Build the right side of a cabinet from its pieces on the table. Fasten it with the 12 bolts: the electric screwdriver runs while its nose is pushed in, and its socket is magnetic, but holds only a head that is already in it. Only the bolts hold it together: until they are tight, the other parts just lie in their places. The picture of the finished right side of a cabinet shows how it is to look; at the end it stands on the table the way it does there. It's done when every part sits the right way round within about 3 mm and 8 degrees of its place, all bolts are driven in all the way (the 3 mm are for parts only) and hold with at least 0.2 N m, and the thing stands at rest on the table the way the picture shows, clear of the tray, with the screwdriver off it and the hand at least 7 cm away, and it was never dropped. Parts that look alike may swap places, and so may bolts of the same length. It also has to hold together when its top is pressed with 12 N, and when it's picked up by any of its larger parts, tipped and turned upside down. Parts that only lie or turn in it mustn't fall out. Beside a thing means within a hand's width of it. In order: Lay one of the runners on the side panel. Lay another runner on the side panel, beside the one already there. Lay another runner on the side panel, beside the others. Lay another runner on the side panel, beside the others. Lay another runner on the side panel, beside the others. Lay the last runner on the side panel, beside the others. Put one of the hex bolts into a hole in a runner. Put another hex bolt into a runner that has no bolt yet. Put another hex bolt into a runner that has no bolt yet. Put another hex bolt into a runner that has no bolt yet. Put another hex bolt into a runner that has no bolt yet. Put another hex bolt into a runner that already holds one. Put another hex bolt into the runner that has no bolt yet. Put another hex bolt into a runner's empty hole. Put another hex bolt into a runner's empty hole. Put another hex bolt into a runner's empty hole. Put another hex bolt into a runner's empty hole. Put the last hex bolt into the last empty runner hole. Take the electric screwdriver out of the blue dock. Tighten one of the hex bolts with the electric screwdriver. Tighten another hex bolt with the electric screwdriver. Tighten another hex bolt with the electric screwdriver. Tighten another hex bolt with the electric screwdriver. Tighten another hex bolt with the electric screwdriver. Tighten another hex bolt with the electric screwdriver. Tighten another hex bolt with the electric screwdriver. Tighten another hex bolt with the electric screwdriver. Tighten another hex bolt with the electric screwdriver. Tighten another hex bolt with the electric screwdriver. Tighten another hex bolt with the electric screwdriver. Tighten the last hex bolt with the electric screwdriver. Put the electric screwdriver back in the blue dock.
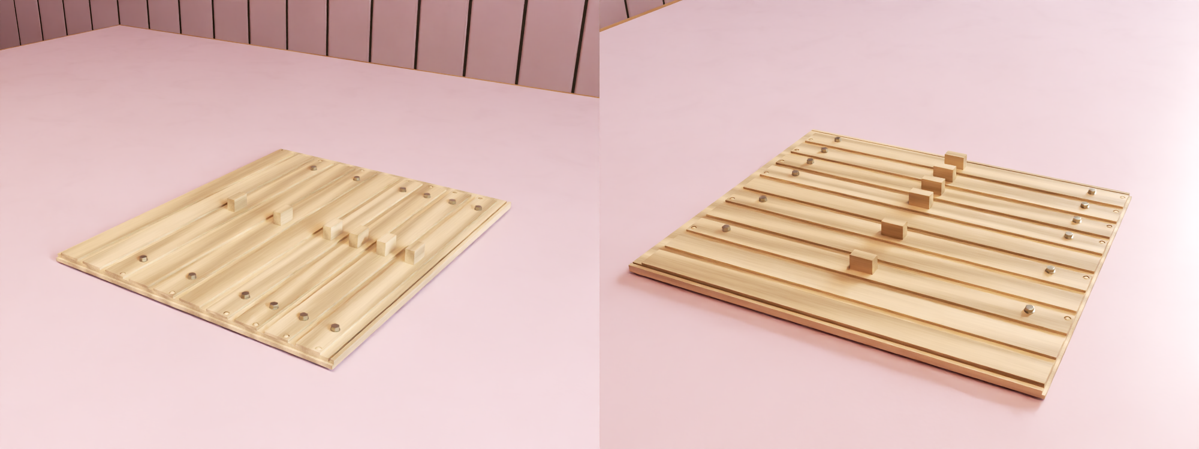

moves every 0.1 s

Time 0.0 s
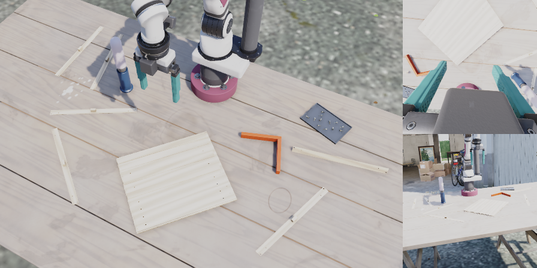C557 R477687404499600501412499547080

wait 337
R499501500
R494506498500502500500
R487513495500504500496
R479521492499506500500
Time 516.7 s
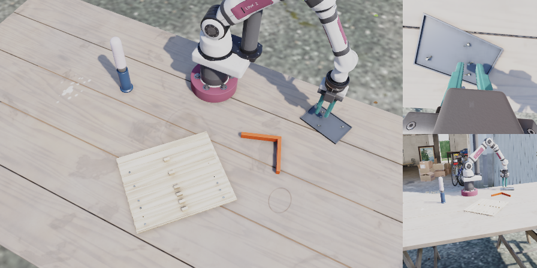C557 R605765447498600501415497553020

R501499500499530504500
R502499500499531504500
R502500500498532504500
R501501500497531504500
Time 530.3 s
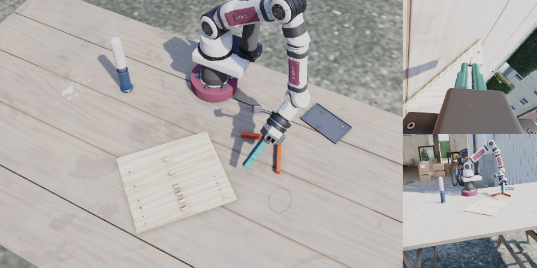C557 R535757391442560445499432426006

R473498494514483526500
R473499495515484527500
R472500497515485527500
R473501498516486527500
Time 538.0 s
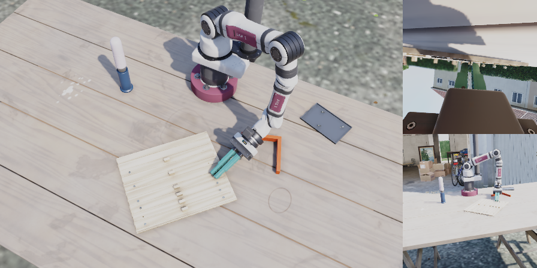C557 R512767389429538441564500423006

R500501500
R500501500
R500501500500500500514
R500501500500500500507
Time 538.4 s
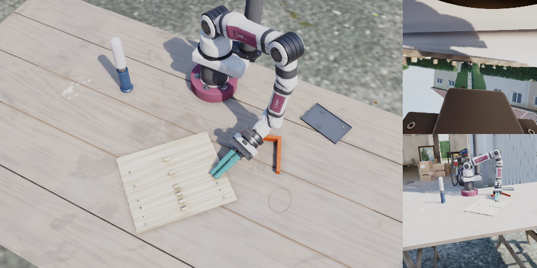C557 R512767389429537441564500423006

hold
hold
hold
hold
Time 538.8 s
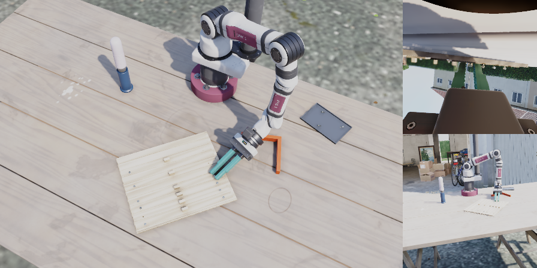C557 R512768389429537441564500423013

hold
hold
hold
hold
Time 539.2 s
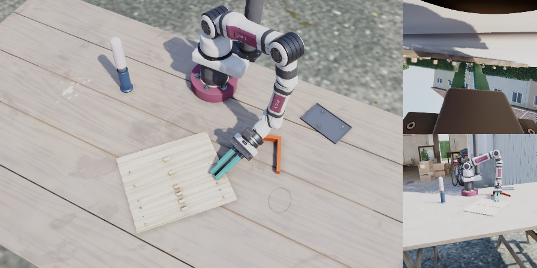C557 R512768389429537441564500423013

hold
hold
hold
hold
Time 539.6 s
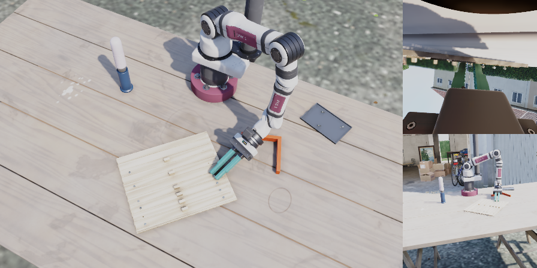C557 R512768389429537441564500423013

hold
hold
hold
hold
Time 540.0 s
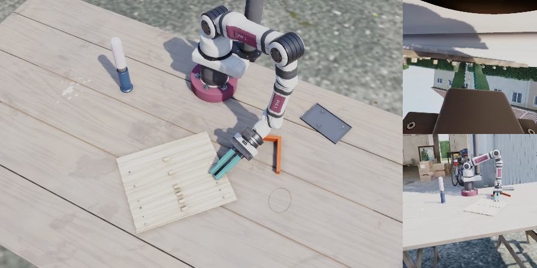C557 R512768389429537441564500423013

hold
hold
hold
hold
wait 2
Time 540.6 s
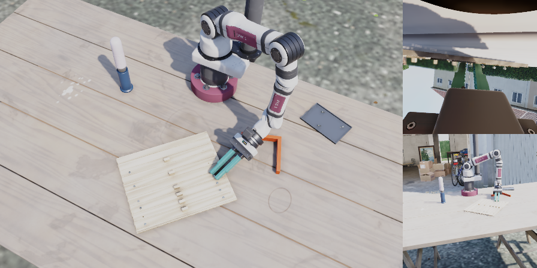C557 R512768389429537441564500423013

hold
hold
hold
hold
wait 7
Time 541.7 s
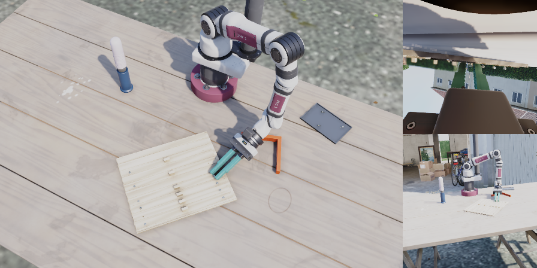C557 R512768389429537441564500423013

hold
hold
hold
hold
hold
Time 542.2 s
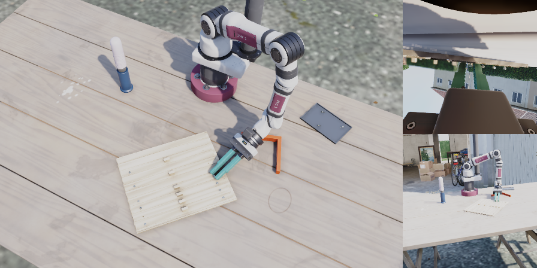C557 R512768389429537441564500423013

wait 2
R500497500
R500489500
R505483501500500496500
R516481502498500490500
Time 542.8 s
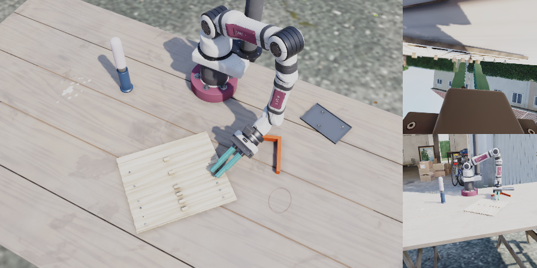C557 R512764389429538441564499423013

R528482504497500484500
R541487507498501478500
R548493510499502475500
R550499513499503474500
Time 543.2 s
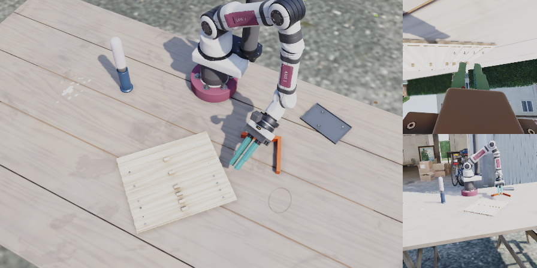C557 R526757392441554440560480423013

R549502516501504475500
R548501519503504476500
R547500521504505477500
R546501524505506478500
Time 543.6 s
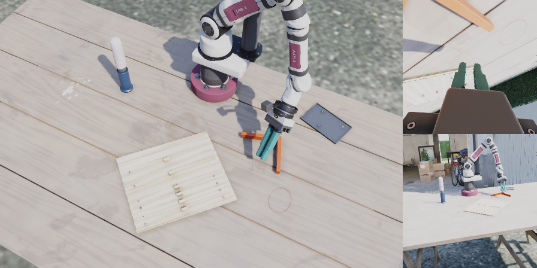C557 R547757399461573443545461419013

R545501526507506479500
R544502527508506480500
R544503529508507482500
R543503531509507483500
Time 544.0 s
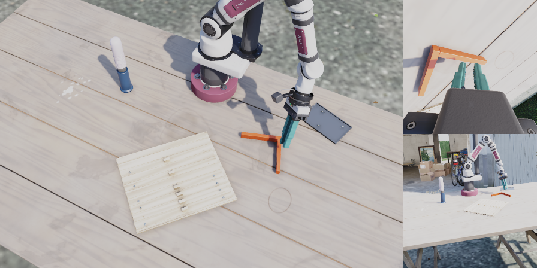C557 R566758411480586453525458412013

R542502533511507484500
R540502536512508485500
R537502538512508486500
R535501538512508487500
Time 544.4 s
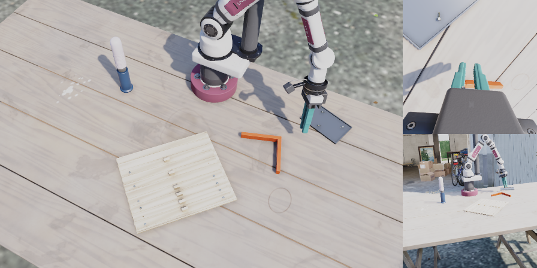C557 R586759428497595470503470405013

R534502539513508488500
R532505541514507489500
R529509541514507491500
R526513538513507493500
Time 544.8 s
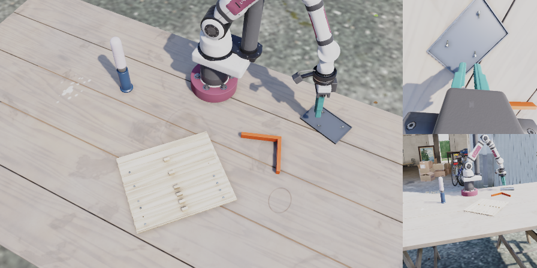C557 R599760445509599487488488401013

R520516529511505494500
R510518516507503496500
R504515507
R502507503
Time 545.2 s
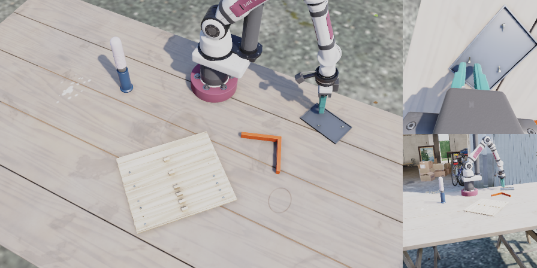C557 R605767453514599496483499401013

R501502501501500500500
hold
hold
hold
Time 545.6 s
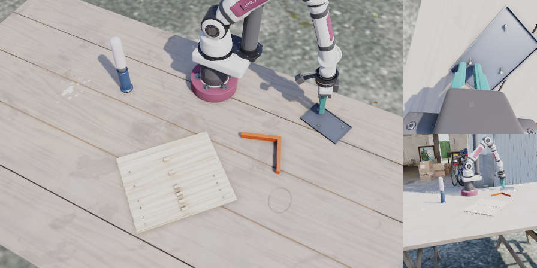C557 R605768453514599497483500401013

hold
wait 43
R500501500
R500504500
R501506499500501500500
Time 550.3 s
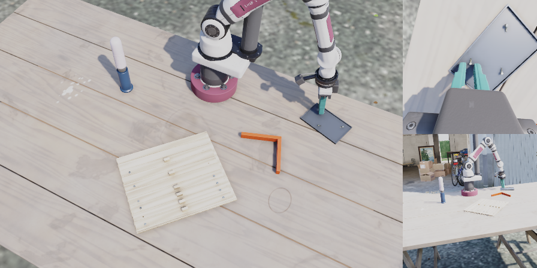C557 R605769453514599497483500402013

R500506499
R499505499
R500503500
hold
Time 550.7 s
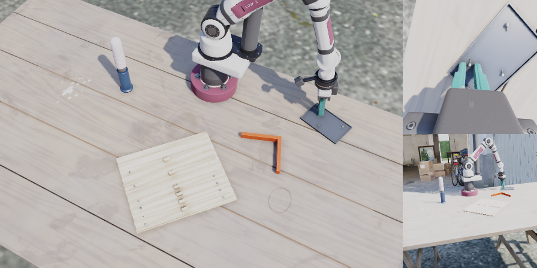C557 R605771453514599497482500402013

R500501500500500500487
hold
hold
hold
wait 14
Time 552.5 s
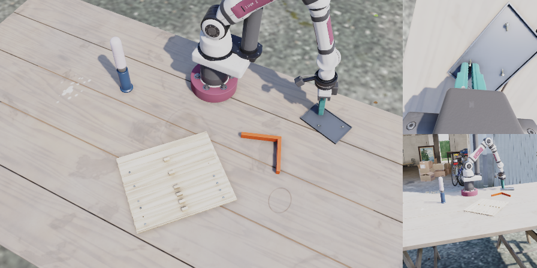C557 R605771453514599497482500402006

R500498500
R500492500
R498485497499499500500
R492482490497499503500
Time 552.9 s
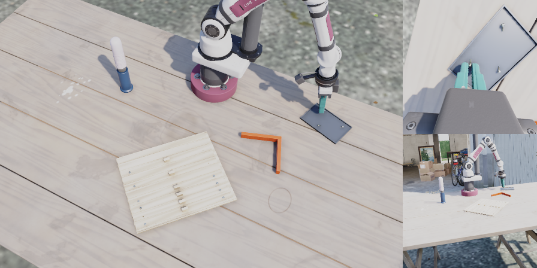C557 R605767453514599497483499402006

R484482482495498506500
R476486475493498508500
R469490470491497510500
R464493466490497512500
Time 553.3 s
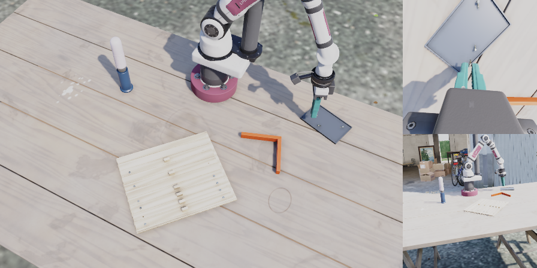C557 R593760441502599486488487402006

R463494465491497513500
R462497467491497514500
R461499470492497515500
R460498472493497515500
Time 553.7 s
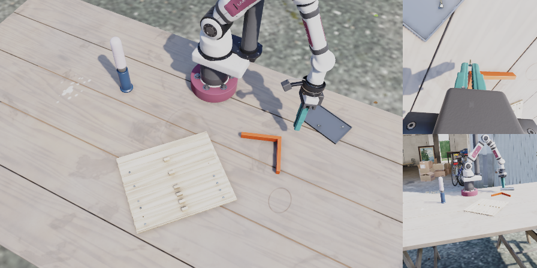C557 R579759429486596476495476403006

R458496473493497516500
R458496474494497517500
R457497475495497517500
R455498476495498518500
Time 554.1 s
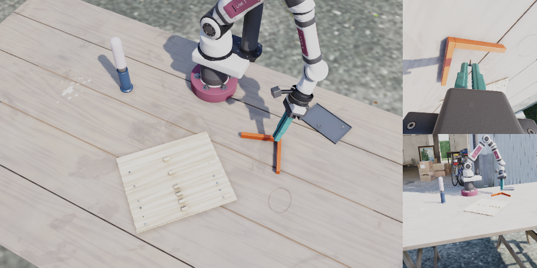C557 R558758416464587467508468406006

R453498478496498519500
R453497481498498519500
R454496483499498520500
R454495484500498521500
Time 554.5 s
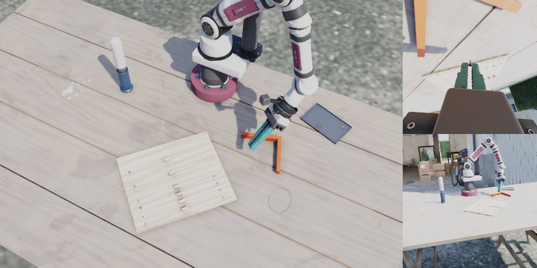C557 R538757408442574465520470406006

R454496485501499522500
R453498488502500524500
R454500490504500524500
R455504492506501524500
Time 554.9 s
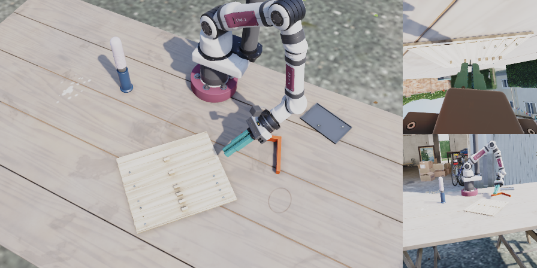C557 R518756402421552468527484405006

R460509494506502522500
R472515497504501516500
R484518500503500509500
R493514500
